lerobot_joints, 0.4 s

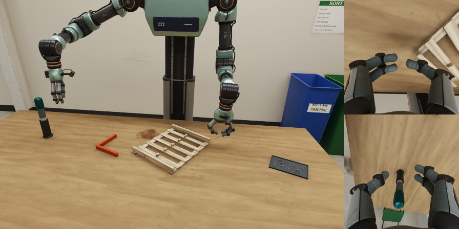R joints -12 66 96 64 -80 -12, 382 -527 216, 0 -1 -100, 95 32 0, 55, tips 0 -37 145, 12 36 147, -12 36 147. L joints -9 5 96 9 -92 97, 349 249 57, -8 -7 -99, 12 -99 6, 16, tips 0 17 130, 12 -16 131, -12 -16 130. Torso joints 864. Base. Camera 1302 137 605, -90 -12 -43, -13 99 1
{"right_j1.pos": -12.4, "right_j2.pos": 65.5, "right_j3.pos": 96.5, "right_j4.pos": 64.2, "right_j5.pos": -80.4, "right_j6.pos": -12.4, "right_grip.pos": 44, "right_thumb_x.pos": 0.0, "right_thumb_y.pos": -36.7, "right_thumb_z.pos": 145.4, "right_index_x.pos": 11.5, "right_index_y.pos": 35.8, "right_index_z.pos": 146.5, "right_middle_x.pos": -11.5, "right_middle_y.pos": 35.8, "right_middle_z.pos": 146.5, "left_j1.pos": -8.6, "left_j2.pos": 5.1, "left_j3.pos": 96.4, "left_j4.pos": 9.0, "left_j5.pos": -92.3, "left_j6.pos": 97.3, "left_grip.pos": 13, "left_thumb_x.pos": 0.0, "left_thumb_y.pos": 17.1, "left_thumb_z.pos": 129.6, "left_index_x.pos": 11.5, "left_index_y.pos": -16.0, "left_index_z.pos": 130.7, "left_middle_x.pos": -11.5, "left_middle_y.pos": -15.9, "left_middle_z.pos": 130.5, "t1.pos": 863.9, "forward.pos": 0.0, "left.pos": 0.0, "turn_left.pos": 0.0}

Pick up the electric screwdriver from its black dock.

{"right_j1.pos": -3.3, "right_j2.pos": 67.3, "right_j3.pos": 80.2, "right_j4.pos": 68.1, "right_j5.pos": -82.9, "right_j6.pos": -60.1, "right_grip.pos": 44, "right_thumb_x.pos": 0.0, "right_thumb_y.pos": -36.7, "right_thumb_z.pos": 145.4, "right_index_x.pos": 11.5, "right_index_y.pos": 36.3, "right_index_z.pos": 146.3, "right_middle_x.pos": -11.5, "right_middle_y.pos": 35.9, "right_middle_z.pos": 146.5, "left_j1.pos": -8.6, "left_j2.pos": 5.1, "left_j3.pos": 96.4, "left_j4.pos": 9.0, "left_j5.pos": -92.3, "left_j6.pos": 97.3, "left_grip.pos": 13, "left_thumb_x.pos": 0.0, "left_thumb_y.pos": 17.4, "left_thumb_z.pos": 129.6, "left_index_x.pos": 11.5, "left_index_y.pos": -15.8, "left_index_z.pos": 130.8, "left_middle_x.pos": -11.5, "left_middle_y.pos": -16.0, "left_middle_z.pos": 130.4, "t1.pos": 863.9, "forward.pos": 0.0, "left.pos": 0.0, "turn_left.pos": 0.0}
